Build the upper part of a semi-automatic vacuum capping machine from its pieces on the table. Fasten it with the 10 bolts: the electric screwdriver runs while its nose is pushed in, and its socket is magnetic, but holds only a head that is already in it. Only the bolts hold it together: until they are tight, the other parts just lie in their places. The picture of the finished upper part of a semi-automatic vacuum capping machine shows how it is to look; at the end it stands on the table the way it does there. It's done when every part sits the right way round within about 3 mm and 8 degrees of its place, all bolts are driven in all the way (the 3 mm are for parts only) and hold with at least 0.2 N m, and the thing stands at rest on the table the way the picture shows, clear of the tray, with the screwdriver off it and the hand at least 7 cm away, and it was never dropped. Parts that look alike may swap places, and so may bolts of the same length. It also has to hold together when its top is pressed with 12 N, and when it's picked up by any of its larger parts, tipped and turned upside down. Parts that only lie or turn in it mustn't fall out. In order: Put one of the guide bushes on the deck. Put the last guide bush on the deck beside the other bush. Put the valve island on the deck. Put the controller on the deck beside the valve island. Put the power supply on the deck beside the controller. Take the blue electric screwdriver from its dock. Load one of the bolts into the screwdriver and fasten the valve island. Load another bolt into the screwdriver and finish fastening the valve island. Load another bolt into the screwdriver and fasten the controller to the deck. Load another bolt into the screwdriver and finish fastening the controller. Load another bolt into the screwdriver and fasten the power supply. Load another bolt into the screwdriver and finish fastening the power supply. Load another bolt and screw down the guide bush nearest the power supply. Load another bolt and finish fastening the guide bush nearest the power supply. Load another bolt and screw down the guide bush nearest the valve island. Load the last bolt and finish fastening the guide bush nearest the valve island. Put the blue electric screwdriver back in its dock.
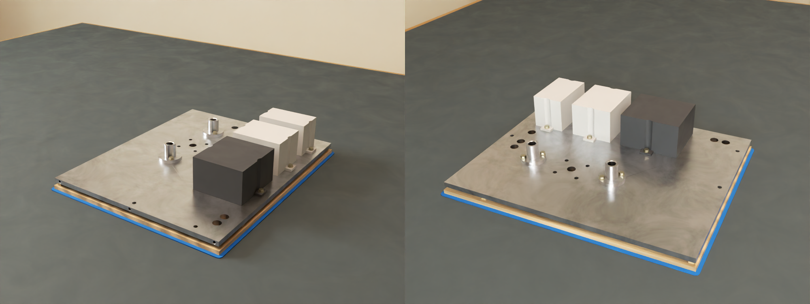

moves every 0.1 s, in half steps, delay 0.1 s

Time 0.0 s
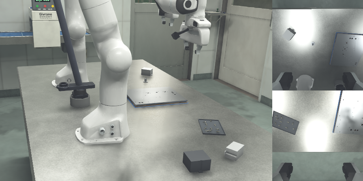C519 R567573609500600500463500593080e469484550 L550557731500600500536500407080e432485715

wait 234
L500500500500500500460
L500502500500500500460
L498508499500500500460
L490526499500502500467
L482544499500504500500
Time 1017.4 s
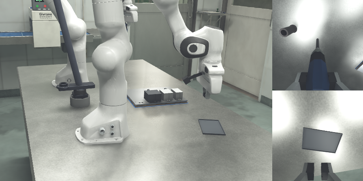C519 R577611560500600500489500599011e489484552 L483571784503600503571500429030e380492725

L443484584500486500500
L444486582502486501500e503498503
L447490578501488502500
L455502562499490502500
L469518543500494500500
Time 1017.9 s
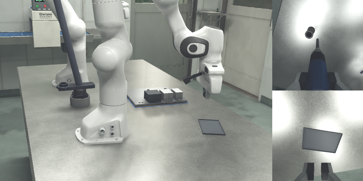C519 R577611560500600500489500599011e489484552 L468567806502600502578500438030e380491725

L485534525502496501500
L495546509
L501554502e517496513
L502554501
L501552498
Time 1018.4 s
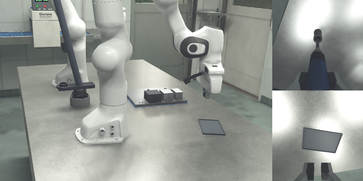C519 R577611560500600500489500599011e489484552 L463577812502600502581500441030e385490727

L501552498
L501554498
L502552499
L502548499
L500542500
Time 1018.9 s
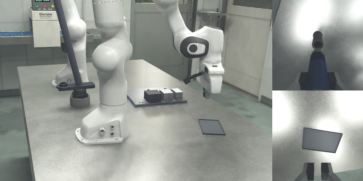C519 R577611560500600500489500599011e489484552 L463592812502600502580500441030e392488731

L500532500
L500518500
L500506500
hold
hold
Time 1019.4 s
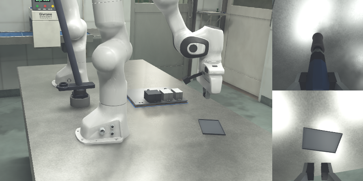C519 R577611560500600500489500599011e489484552 L463600812502600502580500441030e399487733

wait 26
L500500500
L500504500e501502504
L500508500
L500510500
L500510500
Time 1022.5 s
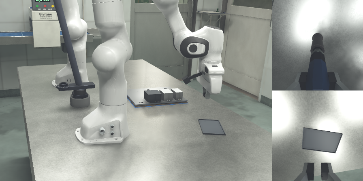C519 R577611560500600500489500599011e489484552 L464601812502600503580500441030e400487733

L500508500
L500506500
L500504500
L500502500
hold
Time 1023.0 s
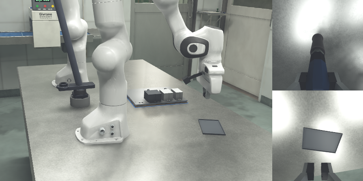C519 R577611560500600500489500599011e489484552 L464603812502600503580500441030e402487734

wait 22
L500500500500500500518
hold
hold
hold
hold
hold
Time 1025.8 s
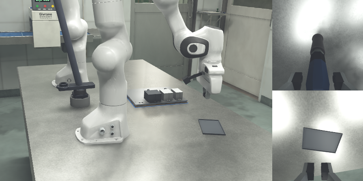C519 R577611560500600500489500599011e489484552 L464603812502600503580500441048e402487734

hold
L500498500
L500492500
L500482500
L500470500
L501458498
L499446498
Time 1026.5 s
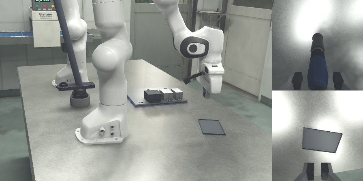C519 R577611560500600500489500599011e489484552 L464600812502600503580500441048e399487733

L498438499
L500436500e454512487
L500438500
L500450500
L501470498
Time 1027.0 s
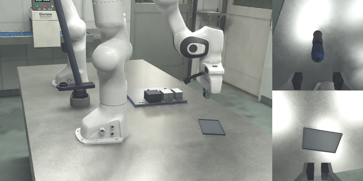C519 R577611560500600500489500599011e489484552 L463584812502600503581500441048e386490728

L500488500
L500496500
hold
hold
hold
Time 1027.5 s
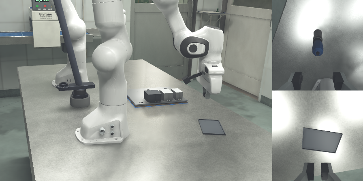C519 R577611560500600500489500599011e489484552 L463579812502600503580500441048e385490727

hold
hold
hold
hold
hold
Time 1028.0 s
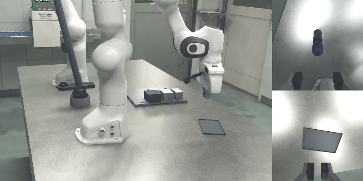C519 R577611560500600500489500599011e489484552 L463579812502600503580500441048e385490727

done
